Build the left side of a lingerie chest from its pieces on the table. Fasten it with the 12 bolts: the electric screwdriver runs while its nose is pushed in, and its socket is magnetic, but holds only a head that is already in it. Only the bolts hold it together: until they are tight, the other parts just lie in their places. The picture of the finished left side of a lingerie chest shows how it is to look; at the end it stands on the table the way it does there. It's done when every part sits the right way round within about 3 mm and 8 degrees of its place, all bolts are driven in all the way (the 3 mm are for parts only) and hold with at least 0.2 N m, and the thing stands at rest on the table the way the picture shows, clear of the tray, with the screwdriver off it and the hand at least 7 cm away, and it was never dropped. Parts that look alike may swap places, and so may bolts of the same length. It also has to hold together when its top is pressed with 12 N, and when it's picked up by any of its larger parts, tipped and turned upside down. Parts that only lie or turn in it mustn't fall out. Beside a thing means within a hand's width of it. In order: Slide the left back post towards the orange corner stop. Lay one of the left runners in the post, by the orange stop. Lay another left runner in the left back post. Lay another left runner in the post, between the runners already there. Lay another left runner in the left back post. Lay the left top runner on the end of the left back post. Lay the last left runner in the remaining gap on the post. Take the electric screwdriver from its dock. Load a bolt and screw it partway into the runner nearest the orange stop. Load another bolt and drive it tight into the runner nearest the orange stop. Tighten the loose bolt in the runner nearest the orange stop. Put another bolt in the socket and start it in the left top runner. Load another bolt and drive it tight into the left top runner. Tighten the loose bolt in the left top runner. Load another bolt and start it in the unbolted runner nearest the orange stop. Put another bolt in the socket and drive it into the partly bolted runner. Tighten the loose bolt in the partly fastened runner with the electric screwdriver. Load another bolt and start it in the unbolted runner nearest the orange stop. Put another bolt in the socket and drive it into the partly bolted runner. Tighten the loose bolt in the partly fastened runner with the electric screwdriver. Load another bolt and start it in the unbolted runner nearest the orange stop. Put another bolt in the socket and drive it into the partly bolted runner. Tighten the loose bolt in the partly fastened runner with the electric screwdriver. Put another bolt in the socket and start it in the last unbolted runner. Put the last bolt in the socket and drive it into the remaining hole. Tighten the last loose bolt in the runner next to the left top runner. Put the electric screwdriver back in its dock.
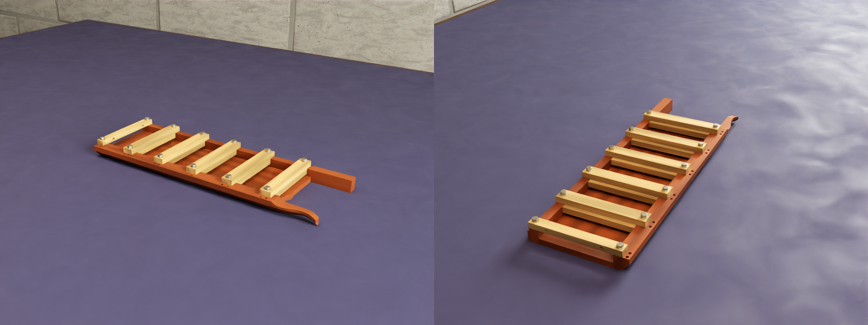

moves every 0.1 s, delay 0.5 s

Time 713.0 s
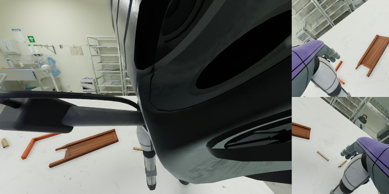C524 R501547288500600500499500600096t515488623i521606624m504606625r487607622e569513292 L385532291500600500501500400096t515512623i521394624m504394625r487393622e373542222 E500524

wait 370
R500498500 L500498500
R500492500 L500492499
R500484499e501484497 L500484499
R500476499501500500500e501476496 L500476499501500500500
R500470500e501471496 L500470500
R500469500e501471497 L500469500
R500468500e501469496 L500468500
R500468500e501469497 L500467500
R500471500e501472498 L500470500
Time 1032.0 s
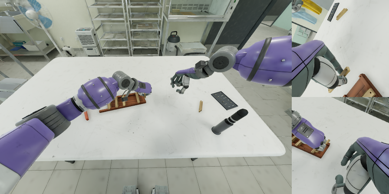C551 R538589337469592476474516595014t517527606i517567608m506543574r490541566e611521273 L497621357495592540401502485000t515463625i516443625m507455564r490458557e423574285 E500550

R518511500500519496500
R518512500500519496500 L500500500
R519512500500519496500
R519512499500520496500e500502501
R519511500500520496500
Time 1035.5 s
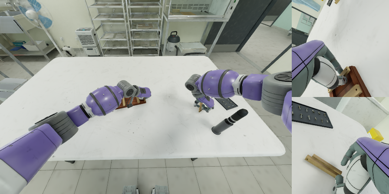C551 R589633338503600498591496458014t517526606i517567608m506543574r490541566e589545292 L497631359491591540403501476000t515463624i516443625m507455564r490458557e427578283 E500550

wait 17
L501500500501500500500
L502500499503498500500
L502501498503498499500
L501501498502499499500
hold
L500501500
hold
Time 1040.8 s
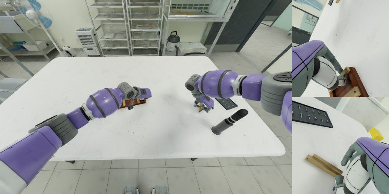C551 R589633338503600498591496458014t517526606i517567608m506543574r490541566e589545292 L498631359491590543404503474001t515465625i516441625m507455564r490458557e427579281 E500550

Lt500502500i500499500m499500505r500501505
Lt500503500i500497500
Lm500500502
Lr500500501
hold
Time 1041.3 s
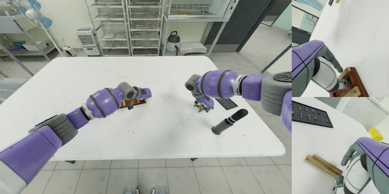C551 R589633338503600498591496458014t517526606i517567608m506543574r490541566e589545292 L498631359491590543404503474010t515471624i515435625m507456568r490459561e427579281 E500550

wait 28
R500501500
R501505501
R502509502
R502510501
R501508501501501500500
R501506501
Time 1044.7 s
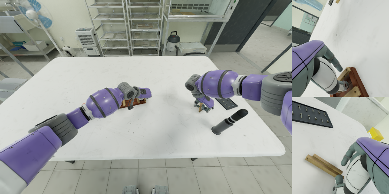C551 R589633338503600498591496458014t517526606i517567608m506543574r490541566e589545292 L498631359491590543404503474014t515474624i515432625m506457574r490460566e427579281 E500550

R500505500500500500500
hold
hold
hold
hold
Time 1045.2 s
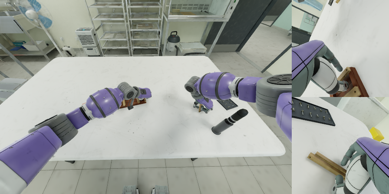C551 R590636338503600499591496458014t517526606i517567608m506543574r490541566e588547292 L498631359491590543404503474014t515474624i515432625m506457574r490460566e427579281 E500550

hold
Rt500503500i500497500
Rt501505500i501495500
hold
Ri500495500
Rt500502500i500495500
Ri500495500
Rt500502500i501495500
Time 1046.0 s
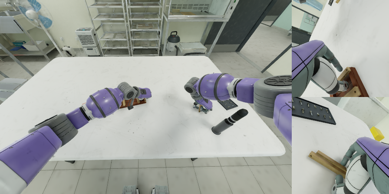C551 R590637338503600499591496458010t517529607i518565608m506543574r490541566e587548292 L498631359491590543404503474014t515474624i515432625m506457574r490460566e427579281 E500550

Rt500503500i500497500
Rt500500499i500499499
Rt500503498i500497498m500500498r500500498
Rt500505496i501494496m500500497r500500497
Rt501505497m500500497
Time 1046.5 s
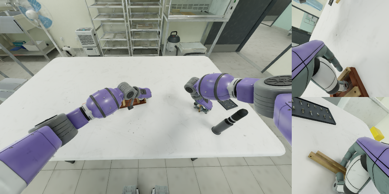C551 R590637338503600499591496458004t518532607i518558608m507543574r490541566e587548292 L498631359491590543404503474014t515474624i515432625m506457574r490460566e427579281 E500550

Rt500506498i501493497m500500497r500500497
Rm500500497r500500497
R500499500t500506498m500500497
R500498500m500500497r500500497
R500496500t501506497m500500497
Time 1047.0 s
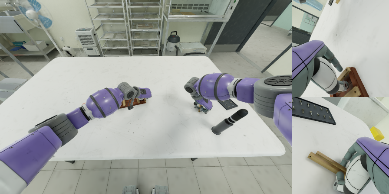C551 R590637338503600499591497458002t518534606i518557608m507544572r490541564e587548292 L498631359491590543404503474014t515474624i515432625m506457574r490460566e427579281 E500550

R500495500m500500497r500501497
R500493500m500500497r500501497
R500491500m500500497
R500491500m500501498r500501498
R499494500
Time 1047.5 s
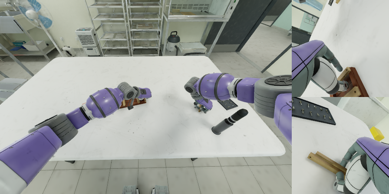C551 R590637338503600499591497458002t518533607i518557608m507544567r490541559e587548292 L498631359491590543404503474014t515474624i515432625m506457574r490460566e427579281 E500550

Rm500501499r500501499
Rr500501500
hold
hold
hold
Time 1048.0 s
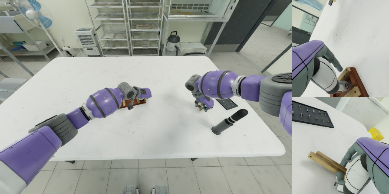C551 R590633338503600499591497458002t518533606i518557608m507544563r490542556e589545292 L498631359491590543404503474014t515474624i515432625m506457574r490460566e427579281 E500550

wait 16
Ri501493496
hold
hold
hold
hold
hold
hold
hold
hold
hold
hold
hold
hold
Rt500505498
hold
hold
hold
R500492500500499501500e504491500 L500498500
R500482499501497503500 L500496500
R491474497501494506500 L500491500
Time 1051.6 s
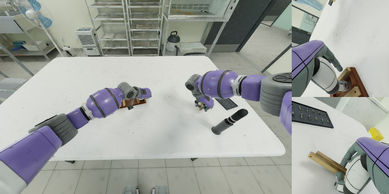C551 R590633338503600499591496458003t518533607i518557608m507545563r490543556e589545292 L498631359491590543404503474014t515474624i515432625m506457574r490460566e427579281 E500550

R479471495501490510500 L500488499
R467473493501488512500 L500485500
R461478490501487513500 L499483500
R457482488501486514500e510487493 L498481495500500498500t501501500i500499500
R454484486501486515500 L496480488499500494500
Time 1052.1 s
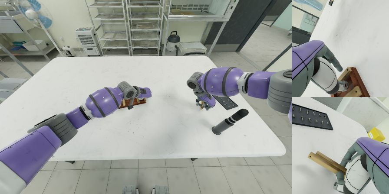C549 R591623341499600500593501462003t518533607i518557608m507545563r490543556e597536294 L501625362491590543404503473014t515474624i515432625m506457574r490460566e429575284 E500550

R452487484501486515500 L494476479497500489500t500501500
R451490483501487515500 L492469474497500486500e469495484
R453492485501487514500 L492467471497500485500
R452491487501486515500 L491464469497500483500
R452490488501486515500e497498503 L490465468496500483500
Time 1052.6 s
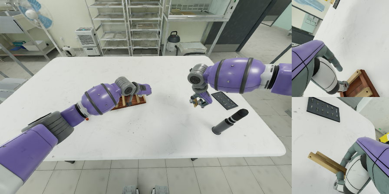C549 R570611336476597499596523485003t518533607i518557608m507545563r490543556e603529290 L500616359494590543404506473015t515474624i515432625m506457574r490460566e425573284 E500550

R452489488501487515500 L489465468496500484500
R451488488501487515500 L489465466497500484500
R453489488501487515500 L489466465497500484500
R452489488501487515500 L491469463497500485500
R453491488501487514500e488503509 L493473464498500486500
